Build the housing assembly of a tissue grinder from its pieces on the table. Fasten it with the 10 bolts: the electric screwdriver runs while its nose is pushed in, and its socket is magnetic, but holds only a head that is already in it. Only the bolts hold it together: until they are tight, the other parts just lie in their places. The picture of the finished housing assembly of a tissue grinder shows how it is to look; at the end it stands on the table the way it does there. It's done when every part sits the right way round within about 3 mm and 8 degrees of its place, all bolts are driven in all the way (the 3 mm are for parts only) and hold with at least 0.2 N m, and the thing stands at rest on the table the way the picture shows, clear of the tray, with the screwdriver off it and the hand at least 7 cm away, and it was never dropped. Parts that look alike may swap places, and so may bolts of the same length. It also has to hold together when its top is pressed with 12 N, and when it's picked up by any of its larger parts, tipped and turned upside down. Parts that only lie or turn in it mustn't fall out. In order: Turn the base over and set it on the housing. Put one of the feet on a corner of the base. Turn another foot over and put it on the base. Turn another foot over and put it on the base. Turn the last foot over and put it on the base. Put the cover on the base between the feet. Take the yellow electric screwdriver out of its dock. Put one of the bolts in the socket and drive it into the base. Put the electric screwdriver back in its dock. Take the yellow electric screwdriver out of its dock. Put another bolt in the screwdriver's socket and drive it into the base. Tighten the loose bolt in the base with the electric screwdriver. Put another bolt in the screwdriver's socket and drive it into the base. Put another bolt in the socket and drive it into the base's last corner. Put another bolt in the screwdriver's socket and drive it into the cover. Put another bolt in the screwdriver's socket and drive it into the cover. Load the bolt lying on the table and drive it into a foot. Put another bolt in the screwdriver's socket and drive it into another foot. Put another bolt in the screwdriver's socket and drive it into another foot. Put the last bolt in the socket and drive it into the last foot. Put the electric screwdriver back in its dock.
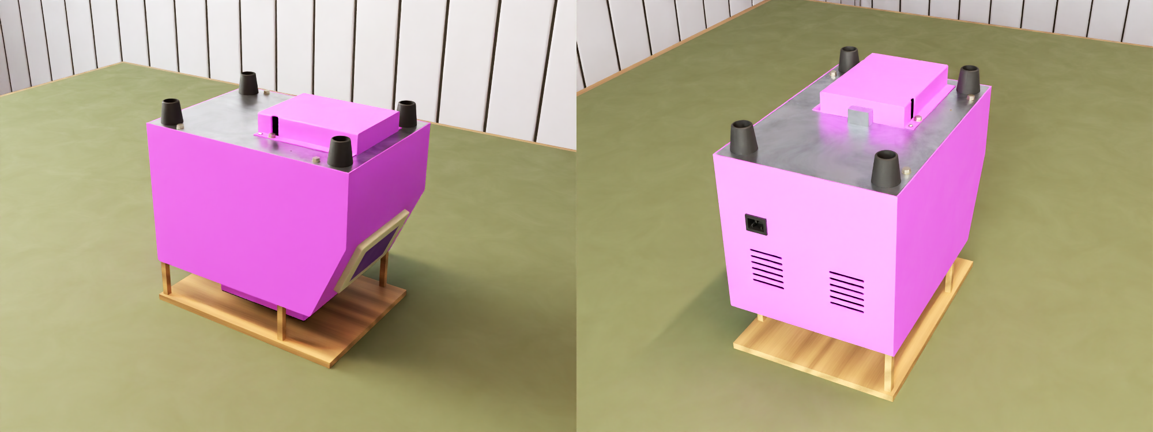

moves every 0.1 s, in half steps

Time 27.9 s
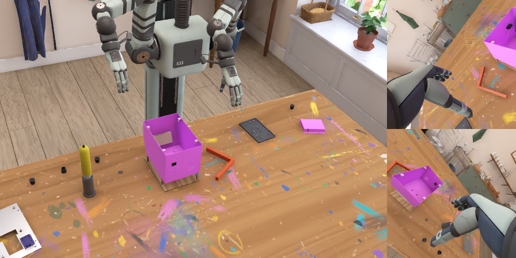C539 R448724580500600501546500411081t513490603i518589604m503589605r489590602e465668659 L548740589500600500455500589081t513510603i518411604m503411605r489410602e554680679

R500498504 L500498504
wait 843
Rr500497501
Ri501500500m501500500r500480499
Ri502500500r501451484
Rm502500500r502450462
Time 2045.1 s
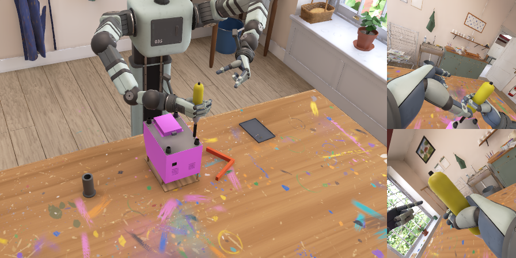C539 R528719549593495535535499406000t511547597i517537603m504532600r490536601e431697601 L542702561424534445442500581060t513511603i513413604m506464562r492466556e578672677

R513508509
R502510504
R498508502
R498504504
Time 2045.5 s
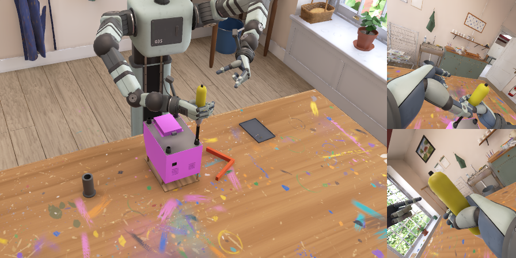C539 R530722550593495535535499406000t511547597i517537603m504532600r490536601e433699601 L542702561424534445442500581060t513511603i513413604m506464562r492466556e578672677

R498502504
R498502504
hold
hold
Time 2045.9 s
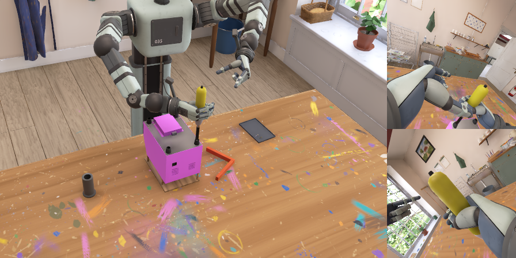C539 R530723550593495535535499406000t511547597i517537603m504532600r490536601e433699601 L542702561423534445442500581060t513511603i513413604m506464562r492466556e578672677

hold
hold
hold
hold
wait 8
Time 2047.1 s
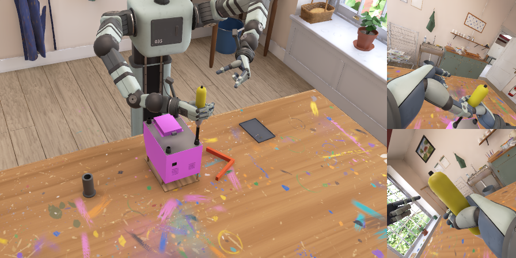C539 R530723550593495535535499406000t511547597i517537603m504532600r490536601e433699601 L542702561423534445442500581060t513511603i513413604m506464562r492466556e578672677

hold
hold
hold
hold
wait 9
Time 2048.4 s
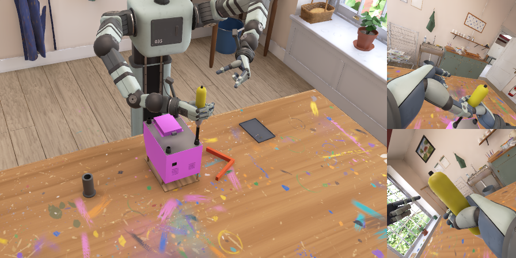C539 R530723550593495535535499406000t511547597i517537603m504532600r490536601e433699601 L542702561423534445442500581060t513511603i513413604m506464562r492466556e578672677

hold
hold
hold
hold
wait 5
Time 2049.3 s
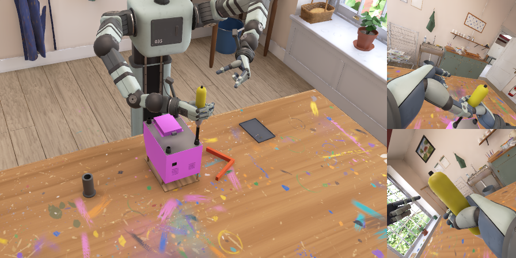C539 R530723550593495535535499406000t511547597i517537603m504532600r490536601e433699601 L542702561423534445442500581060t513511603i513413604m506464562r492466556e578672677

hold
hold
hold
hold
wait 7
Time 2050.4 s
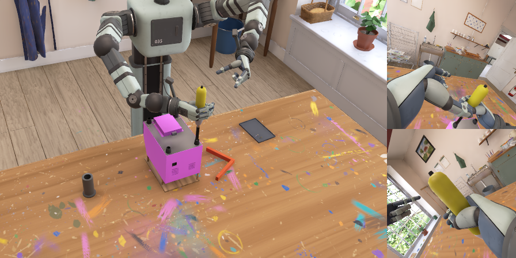C539 R530723550593495535535499406000t511547597i517537603m504532600r490536601e433699601 L542702561423534445442500581060t513511603i513413604m506464562r492466556e578672677

hold
hold
hold
hold
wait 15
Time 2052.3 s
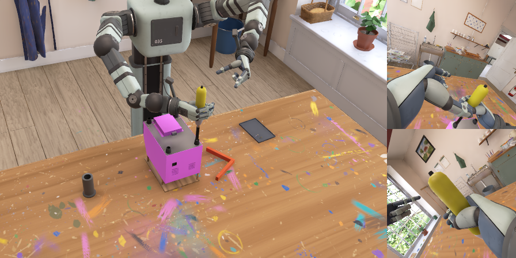C539 R530723550593495535535499406000t511547597i517537603m504532600r490536601e433699601 L542702561423534445442500581060t513511603i513413604m506464562r492466556e578672677

hold
hold
hold
hold
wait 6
